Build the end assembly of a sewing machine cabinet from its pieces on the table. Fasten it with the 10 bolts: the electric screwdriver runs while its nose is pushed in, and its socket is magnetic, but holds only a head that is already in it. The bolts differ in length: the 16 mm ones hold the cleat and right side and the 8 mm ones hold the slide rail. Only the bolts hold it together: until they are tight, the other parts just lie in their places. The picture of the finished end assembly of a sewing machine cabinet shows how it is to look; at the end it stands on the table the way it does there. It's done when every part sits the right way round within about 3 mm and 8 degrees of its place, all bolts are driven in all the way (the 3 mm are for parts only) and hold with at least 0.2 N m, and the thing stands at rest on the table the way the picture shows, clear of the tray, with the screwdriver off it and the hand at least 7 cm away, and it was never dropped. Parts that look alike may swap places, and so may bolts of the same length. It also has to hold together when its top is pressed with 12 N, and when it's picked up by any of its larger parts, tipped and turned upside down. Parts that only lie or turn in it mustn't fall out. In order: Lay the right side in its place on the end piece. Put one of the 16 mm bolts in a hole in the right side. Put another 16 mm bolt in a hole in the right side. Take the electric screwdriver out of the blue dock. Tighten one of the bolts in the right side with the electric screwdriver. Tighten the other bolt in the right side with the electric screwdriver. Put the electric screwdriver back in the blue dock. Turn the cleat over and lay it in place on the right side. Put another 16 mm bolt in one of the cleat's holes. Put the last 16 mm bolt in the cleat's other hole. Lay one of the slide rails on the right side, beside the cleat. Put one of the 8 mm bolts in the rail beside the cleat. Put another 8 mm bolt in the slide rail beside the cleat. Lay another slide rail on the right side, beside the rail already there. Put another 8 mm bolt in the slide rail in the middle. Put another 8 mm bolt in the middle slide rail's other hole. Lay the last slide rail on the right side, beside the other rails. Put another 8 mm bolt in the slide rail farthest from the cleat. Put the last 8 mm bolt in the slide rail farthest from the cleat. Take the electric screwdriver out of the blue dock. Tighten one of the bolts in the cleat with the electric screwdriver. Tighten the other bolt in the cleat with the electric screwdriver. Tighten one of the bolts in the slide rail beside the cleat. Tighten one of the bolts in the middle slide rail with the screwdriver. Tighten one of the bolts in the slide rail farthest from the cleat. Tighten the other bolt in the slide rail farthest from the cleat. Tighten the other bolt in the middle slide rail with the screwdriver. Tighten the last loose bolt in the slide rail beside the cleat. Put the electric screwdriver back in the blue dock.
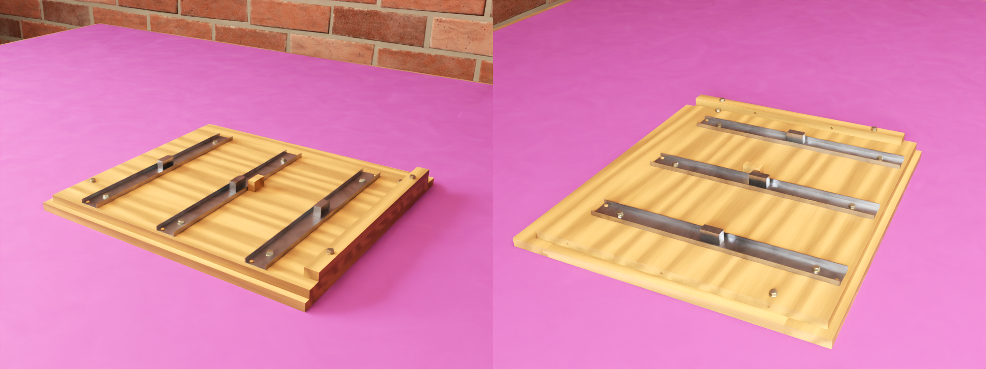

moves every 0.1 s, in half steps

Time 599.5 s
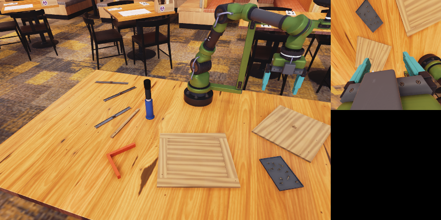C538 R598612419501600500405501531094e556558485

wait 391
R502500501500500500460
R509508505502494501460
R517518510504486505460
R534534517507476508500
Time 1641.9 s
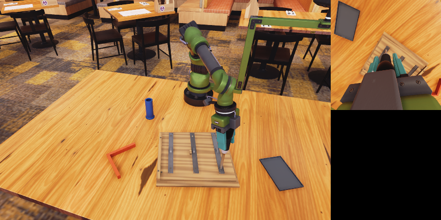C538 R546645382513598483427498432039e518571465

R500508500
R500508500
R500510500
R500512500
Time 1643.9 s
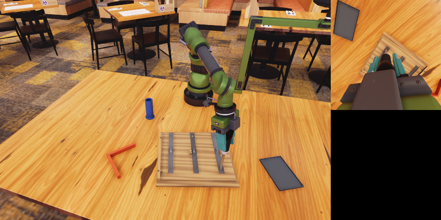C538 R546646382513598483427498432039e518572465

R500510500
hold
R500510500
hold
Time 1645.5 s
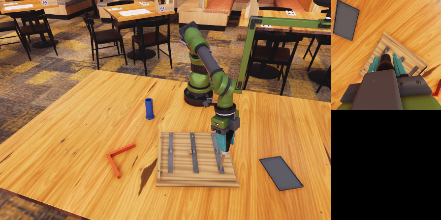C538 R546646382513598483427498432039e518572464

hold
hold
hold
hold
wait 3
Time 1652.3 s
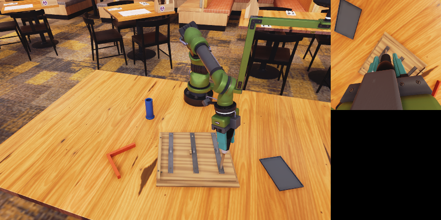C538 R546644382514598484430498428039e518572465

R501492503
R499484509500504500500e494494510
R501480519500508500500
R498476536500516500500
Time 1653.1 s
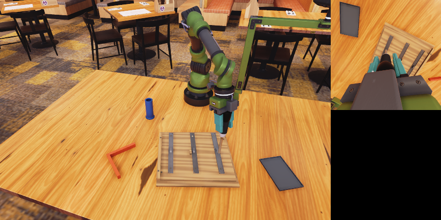C538 R547638399509597480414498450039e522559482

R500496597503546499500
R501502595502546501500
R502508589502542501500
R501512574500536500500
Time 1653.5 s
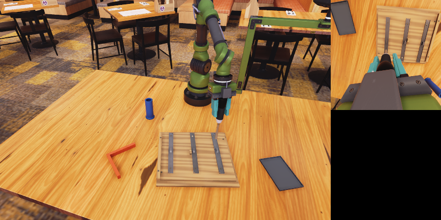C538 R547638419502598478402498481039e536552502

R500512556500528500500
R501508535501516498500
R502504517503508499500
hold
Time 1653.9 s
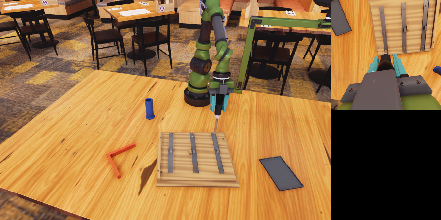C538 R547640427500598478400499495039e543551510

R499500502500500500500
hold
R500498500
hold
hold
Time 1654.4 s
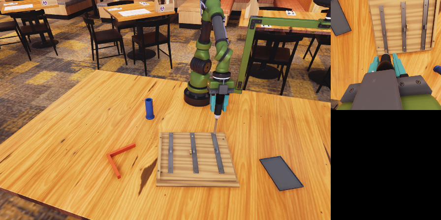C538 R547640427500598478400499495039e543551510

hold
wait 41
R499502502
R500508504
R500510504
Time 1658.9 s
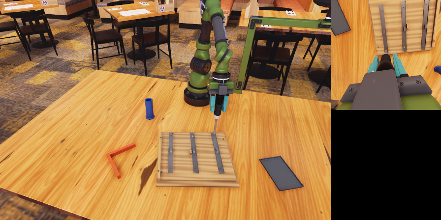C538 R547642428500598478400499495039e543551510

R501510503
R500508500
hold
R500502500
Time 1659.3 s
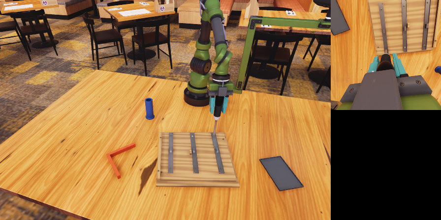C538 R547643428500598478400499495039e543551509

hold
hold
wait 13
R497502501
R497504501
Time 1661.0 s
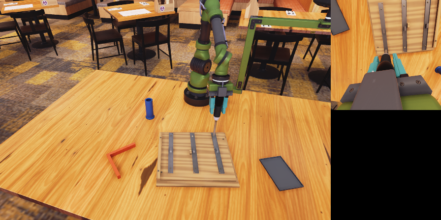C538 R547644428500598478400499495039e542551509

R498504499
R498506499
R497508501
R497508501
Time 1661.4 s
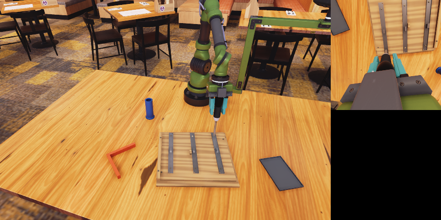C538 R547645428501598478400499495039e542551508

R499508502
R499508502
R499508502
R499510502
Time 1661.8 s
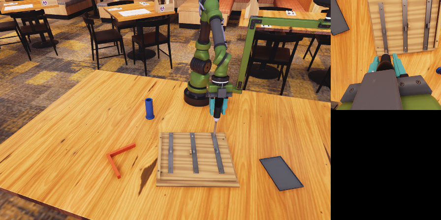C538 R547645428500598478400499495039e541551508

R499510502
R497510501
hold
R500508500
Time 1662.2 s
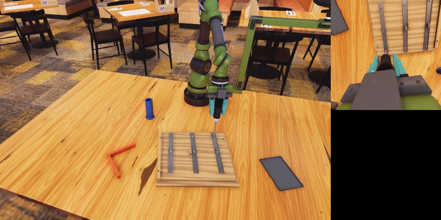C538 R547646428500598479400499495039e541551507

hold
hold
R497508501
hold
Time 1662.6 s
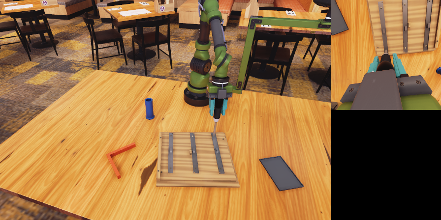C538 R547646428500598479400499495039e541551507

hold
hold
R499508502
hold
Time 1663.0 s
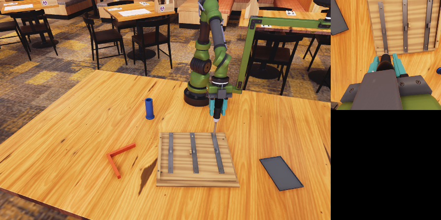C538 R547646428500598479400499495039e541551507

hold
hold
hold
hold
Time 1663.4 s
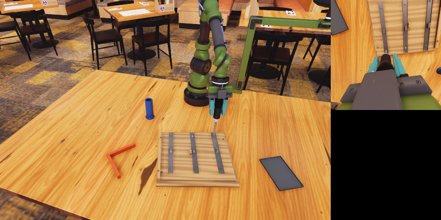C538 R547646428500598479400499495039e541551507

R497508501
hold
R499508502
hold
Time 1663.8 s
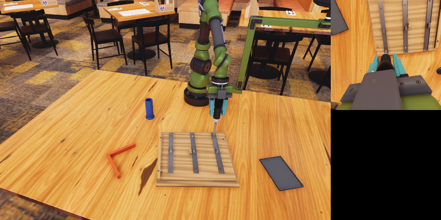C538 R547646428500598479400499495039e541551507

R499508502
hold
hold
hold
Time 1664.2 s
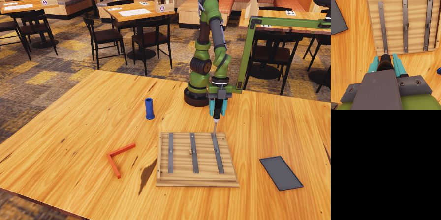C538 R547646428500598478400499495039e541551507

hold
hold
hold
hold
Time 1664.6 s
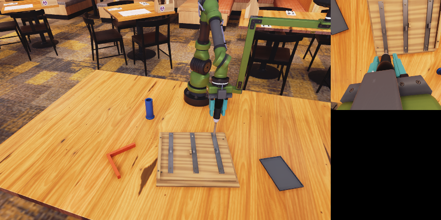C538 R547646428500598478400499495039e541551507

hold
hold
hold
hold
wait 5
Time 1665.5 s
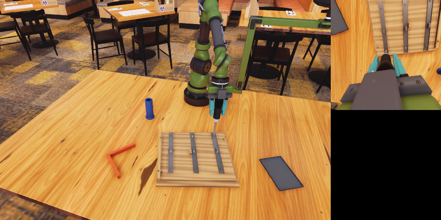C538 R547646428500598478400499495039e541551507

hold
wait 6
R497502501
R497498501
R497498501499496502500
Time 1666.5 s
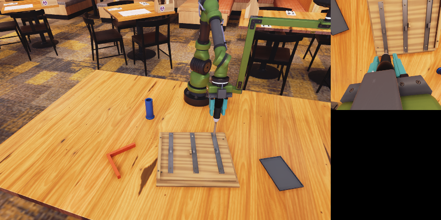C538 R547646428500598478400499495039e541551508

R499496502499490502500
R498494499
R498492499
R498490499
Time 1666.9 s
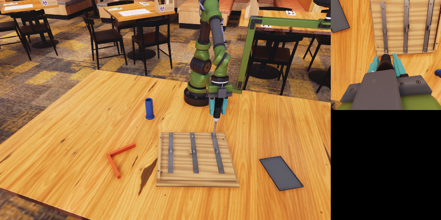C538 R547645428501598478400499491039e541551508

hold
hold
hold
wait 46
R500496500
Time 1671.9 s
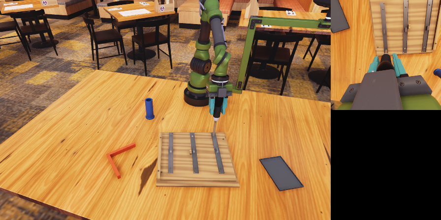C538 R546644428501598478400499491039e542551509

R500492500
R496488500
R487484499
R469480498500502500500
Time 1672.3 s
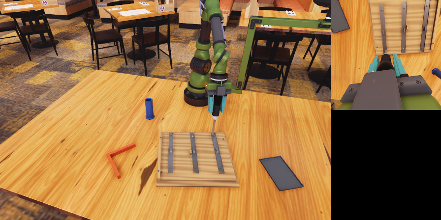C538 R545642428501598478400499491039e543551510

R452478500
R433484501500504500500
R419490500
R425498498500504500500
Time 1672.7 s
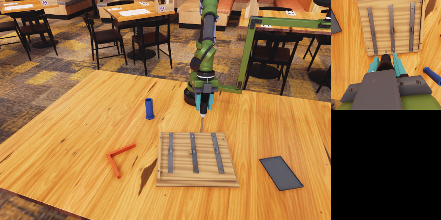C538 R530639428500598478400499493039e543551510

R438504499500504500500
R461506500
R479504500
R491502499
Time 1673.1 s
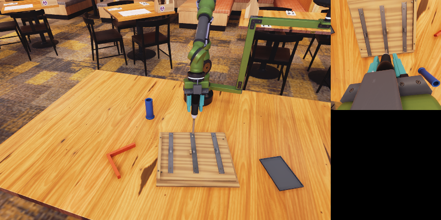C538 R522640428500598478400499495039e540551508

hold
hold
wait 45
R502502501
R501508503
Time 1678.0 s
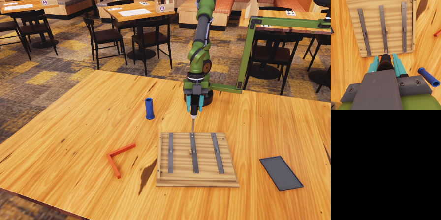C538 R522641428500598478400499495039e540551508

R501512503
R501510503
R501508503
R502504501
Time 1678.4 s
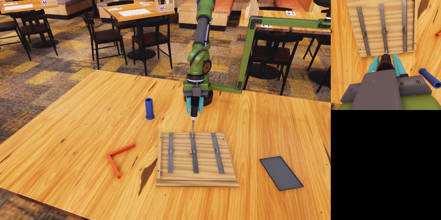C538 R522643428500598478400499495039e539551508

R500502500
R500500500
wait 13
R500500500
R500502500
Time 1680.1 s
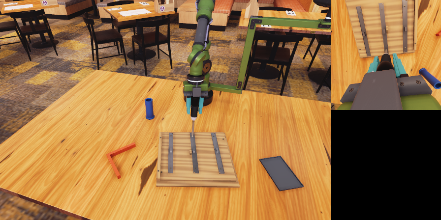C538 R522644428500598478400499495039e539551508

R500504500
R500504500
R502504501
R501506503502502501500
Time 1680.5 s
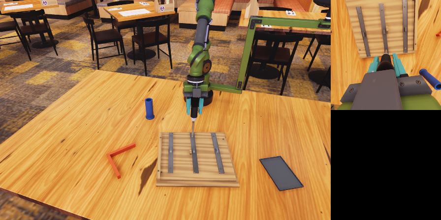C538 R522644428500597477400499495039e539551507

R501508503
hold
R500508504
R500508504
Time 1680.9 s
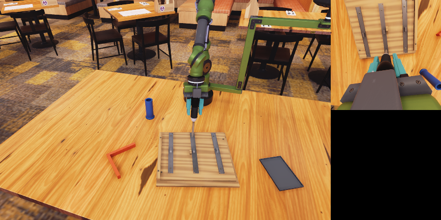C538 R523645428499597477400498496039e539551507

R500510504
R500512504
hold
R500510504
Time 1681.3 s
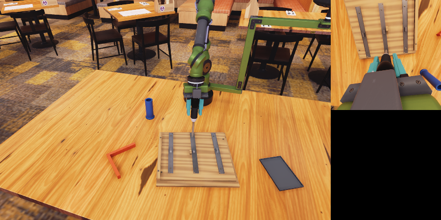C538 R523645428499597477400498496039e538551507

hold
hold
hold
R500512504
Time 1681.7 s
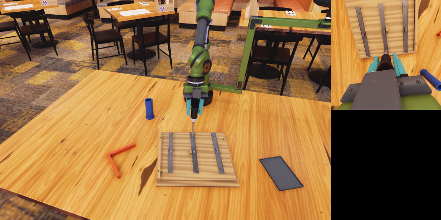C538 R523645428499597477400498496039e538551507

hold
hold
hold
hold
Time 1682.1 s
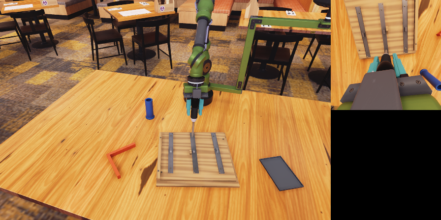C538 R523645428499597477400498496039e538551507

hold
hold
hold
R500514504
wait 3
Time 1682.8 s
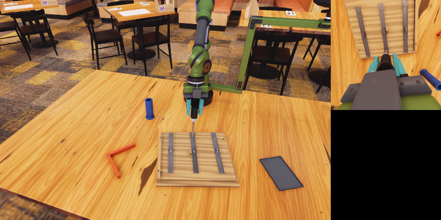C538 R523645428499597477400498496039e538551507

hold
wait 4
R500516504
hold
hold
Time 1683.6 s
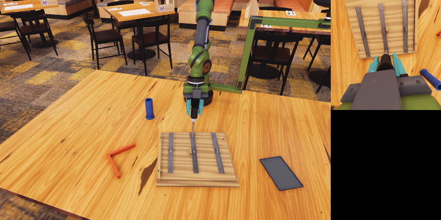C538 R523645428499597477400498496039e538551507

R500498500500500500500
hold
hold
hold
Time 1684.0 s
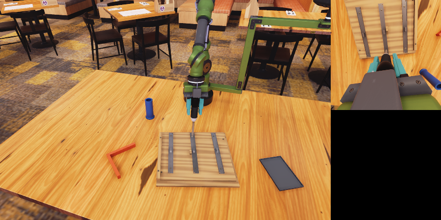C538 R522645428499597477400498496039e539551507

hold
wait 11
R500506504
R499508506
R499510506
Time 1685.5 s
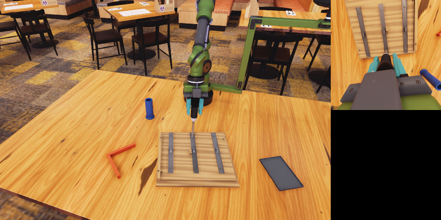C538 R522645428499597476400498496039e539551508

R500510504
R500512504
R500514504
hold
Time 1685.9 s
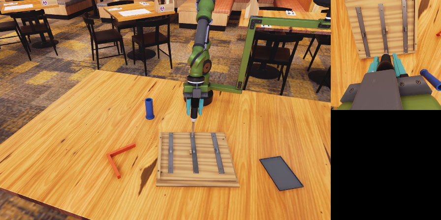C538 R522645428499597476400498496039e539551508

hold
hold
hold
R499514506
hold
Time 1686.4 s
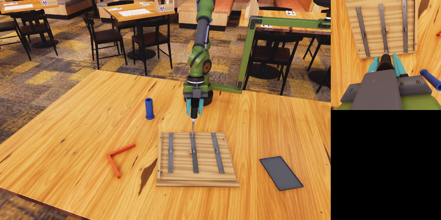C538 R522645428499597476400498496039e539551508

R498514503
hold
hold
hold
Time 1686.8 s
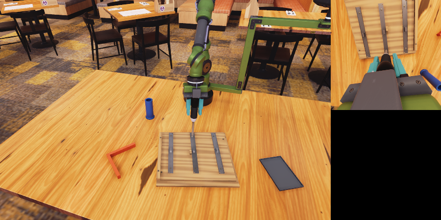C538 R522645428500597476400499496039e539551508

R500514504
hold
R500516504
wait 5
R500518504
hold
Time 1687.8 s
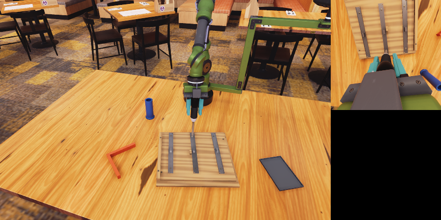C538 R522645428499597476400498496039e539551508

hold
hold
hold
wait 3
R500520504
